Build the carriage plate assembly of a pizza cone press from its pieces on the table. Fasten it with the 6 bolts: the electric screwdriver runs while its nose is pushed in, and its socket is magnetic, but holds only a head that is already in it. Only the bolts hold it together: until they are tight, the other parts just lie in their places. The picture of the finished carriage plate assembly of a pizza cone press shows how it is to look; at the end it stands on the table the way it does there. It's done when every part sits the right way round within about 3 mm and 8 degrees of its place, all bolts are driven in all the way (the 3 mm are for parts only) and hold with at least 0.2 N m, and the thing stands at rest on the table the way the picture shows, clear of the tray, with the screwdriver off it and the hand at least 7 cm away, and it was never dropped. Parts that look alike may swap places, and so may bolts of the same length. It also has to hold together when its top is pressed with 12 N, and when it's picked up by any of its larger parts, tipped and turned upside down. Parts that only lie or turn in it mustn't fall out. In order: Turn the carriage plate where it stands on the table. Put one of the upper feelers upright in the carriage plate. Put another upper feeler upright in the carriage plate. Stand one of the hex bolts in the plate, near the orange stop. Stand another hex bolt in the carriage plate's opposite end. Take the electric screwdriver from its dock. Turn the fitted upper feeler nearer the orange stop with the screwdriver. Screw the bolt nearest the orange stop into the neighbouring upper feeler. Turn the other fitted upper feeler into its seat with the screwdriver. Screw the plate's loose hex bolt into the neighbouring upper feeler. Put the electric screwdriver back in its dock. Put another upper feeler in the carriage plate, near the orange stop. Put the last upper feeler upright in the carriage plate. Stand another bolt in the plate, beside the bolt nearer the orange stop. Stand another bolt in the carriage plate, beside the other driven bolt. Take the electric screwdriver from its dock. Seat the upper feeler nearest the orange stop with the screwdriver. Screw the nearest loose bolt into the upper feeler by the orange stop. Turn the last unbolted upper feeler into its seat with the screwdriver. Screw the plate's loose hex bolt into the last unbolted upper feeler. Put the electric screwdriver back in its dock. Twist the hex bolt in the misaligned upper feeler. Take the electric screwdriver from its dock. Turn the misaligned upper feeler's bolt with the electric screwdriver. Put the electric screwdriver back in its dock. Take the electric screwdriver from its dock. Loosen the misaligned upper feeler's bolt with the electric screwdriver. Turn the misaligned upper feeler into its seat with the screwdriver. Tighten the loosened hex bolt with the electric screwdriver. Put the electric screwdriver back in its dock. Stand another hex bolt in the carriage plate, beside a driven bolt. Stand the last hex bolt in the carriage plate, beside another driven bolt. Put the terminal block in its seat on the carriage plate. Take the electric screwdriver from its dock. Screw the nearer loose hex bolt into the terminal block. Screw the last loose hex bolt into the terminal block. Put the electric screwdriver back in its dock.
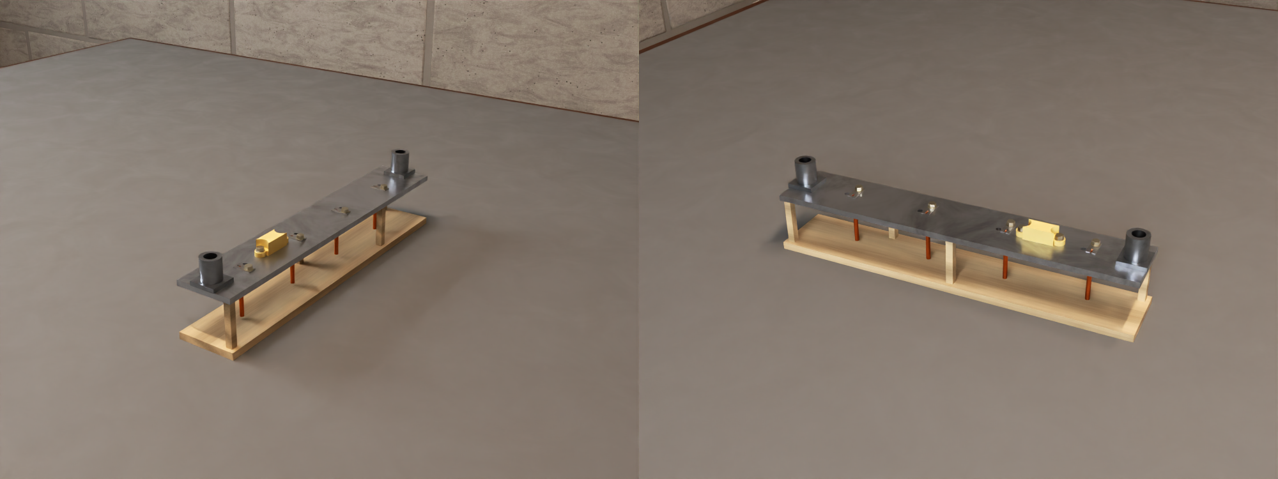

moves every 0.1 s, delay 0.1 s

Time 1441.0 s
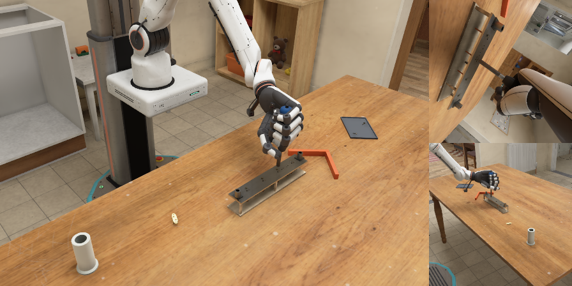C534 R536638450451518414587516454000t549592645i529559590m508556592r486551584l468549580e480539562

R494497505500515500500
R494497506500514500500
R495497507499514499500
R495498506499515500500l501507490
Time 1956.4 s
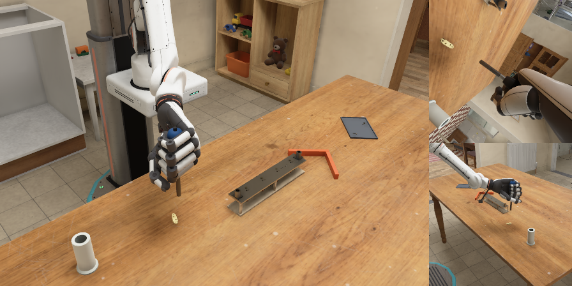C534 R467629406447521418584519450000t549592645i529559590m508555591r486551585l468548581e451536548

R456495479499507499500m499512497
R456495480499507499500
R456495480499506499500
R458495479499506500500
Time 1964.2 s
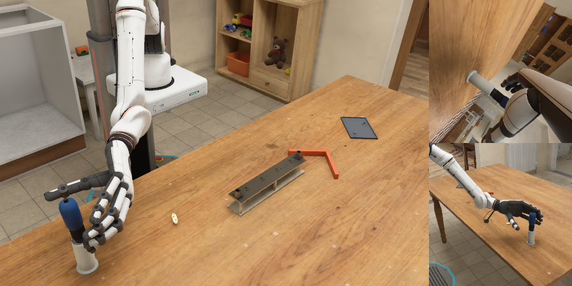C534 R426647395428518433569516430136t522484675i529649676m506649678r482649672l461642648e443549531

R511496513
R506497507
hold
hold
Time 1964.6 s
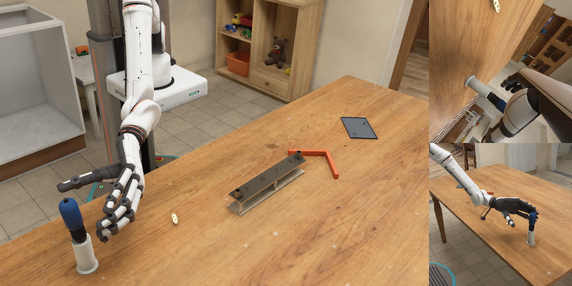C534 R432645401427518434569517429136t522484675i529649676m506649678r482649672l461642648e446546535

hold
hold
hold
hold
hold
hold
hold
R500499502
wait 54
Rm500493500r500499500
Ri497499500m500460494r500475501l499499501
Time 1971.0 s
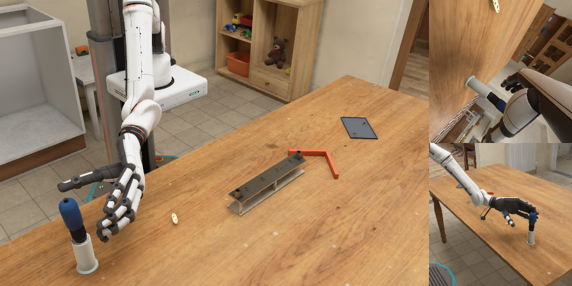C534 R432645401427518434568517429136t522484675i529649676m506649678r482649672l461642648e446545535

Ri494499500m501425466r500434485l503456506
Ri493500500m502428440r503413444l509419481
Rm503458439r503440429l509421442
Rm502487463r502477446l503462436
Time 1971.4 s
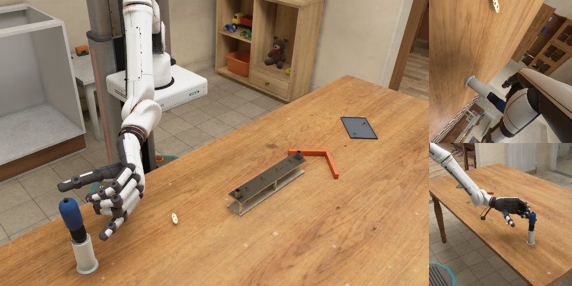C534 R432645401427518434568517429103t522484675i523649676m508568630r484565636l468574642e446545535

Rr501497479l502494462
Rm501499496r501500496l501502486
Rr501500497l500501495
Rm500500499r500500497l500501496
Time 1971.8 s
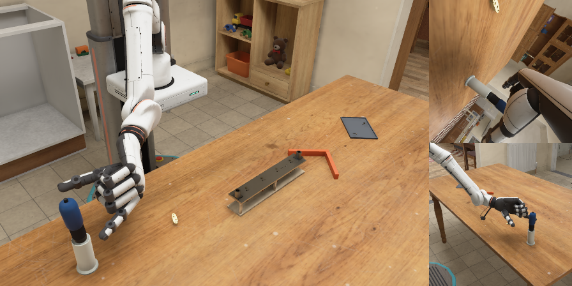C534 R432645401427518434568517429099t522484675i522649676m509562606r486556600l470555587e446545535

Rr500500497
Rr500500497l501500499
hold
Rr500500498
Rr500501498 B501501500
B505507500
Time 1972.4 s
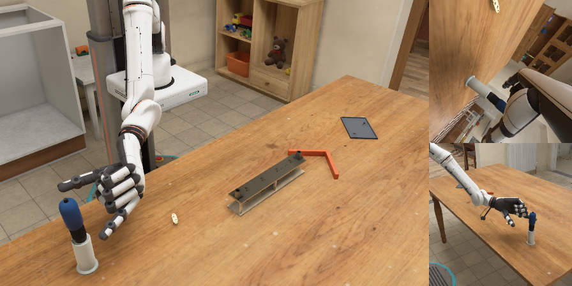C534 R432645401427518434568517429099t522484675i522649676m509562605r486556595l470555584e446546535

B513516500
B521525501
B528534501
B533540501
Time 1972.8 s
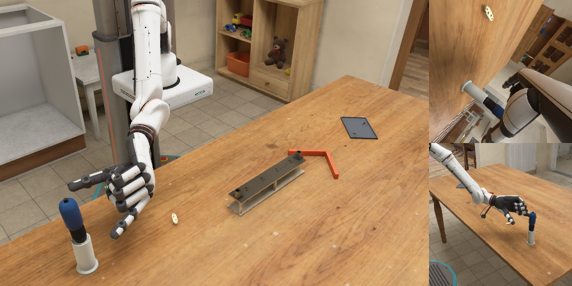C534 R437645402427518434569517429099t522484675i522649676m509562605r486557594l470555584e454545536

B536545501
B538548501
B539548501
B538546501
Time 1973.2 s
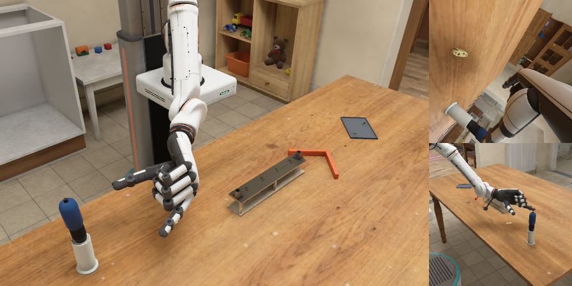C534 R466645403427518434569517429099t522484675i522649676m509562605r486557594l470555584e480545537

B535543501
B530537501
B524529500
B516520500
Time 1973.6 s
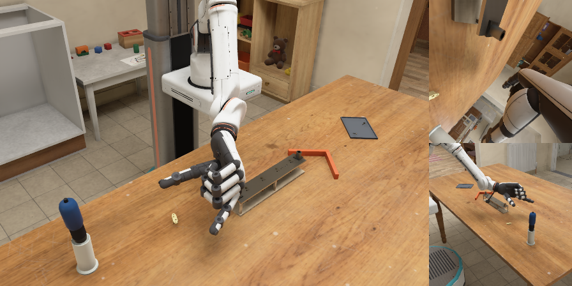C534 R491645405427518433569517429099t522484675i522649676m509562605r486557594l470555584e504545539

B509511500
hold
hold
hold
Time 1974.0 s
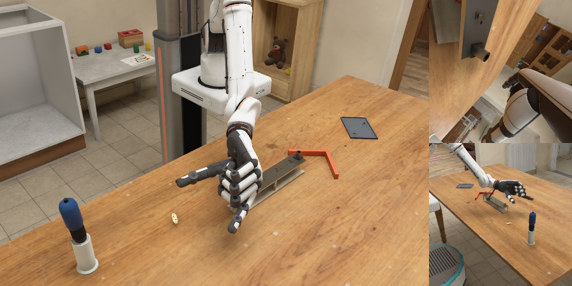C534 R498645406427518434569517429099t522484675i522649676m509562605r486557594l470555584e512545540

hold
hold
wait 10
R500497501t499511502i499488502
R500493502t499517502i499482502
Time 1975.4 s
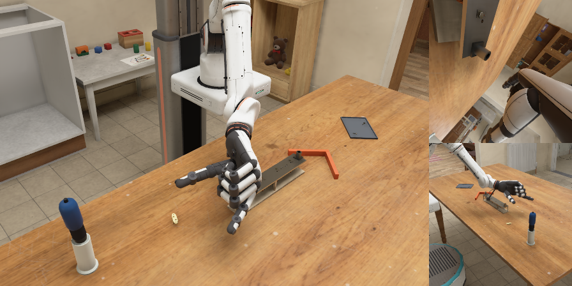C534 R498645406428518433569517430099t522484675i522649676m509562605r486557594l470555584e511545540

R508490505499498500500t500516501i500484501
R521489508499495500500t500510500i500489500
R533489511498491500500t500510500i500489500
R540490515497487499500t500512500i500488500
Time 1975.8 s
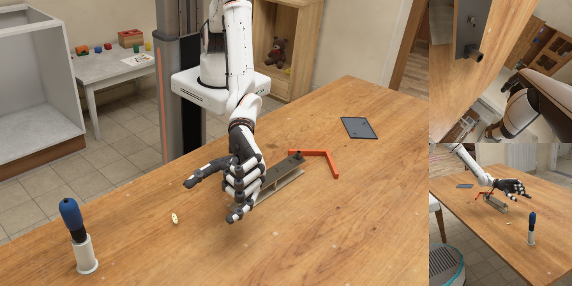C534 R502642407430517431571516432071t521503677i521629678m509562605r486557594l470555584e512543542

R544492518497485499500t500511500i500489500
R545495520497484498500t500509499i500489493
R544496522497484497500t500508497i500488486
R541495524498484497500t500509492i502488480
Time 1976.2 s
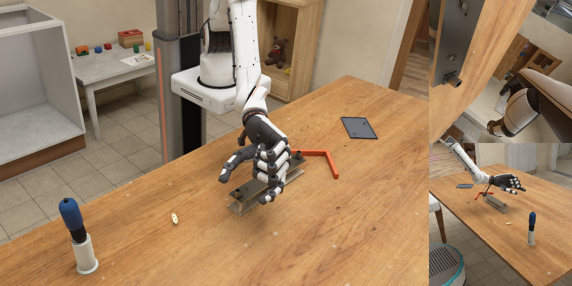C534 R522639414446515417584512448050t521516677i521613677m509562605r486557594l470555584e514539548

R538495527499484497500t501510484i503490485
R536498531499484496500t501508485i502490493
R534500535500484495500t500503491i501490499
R533500536501484495500t501506493i501488500
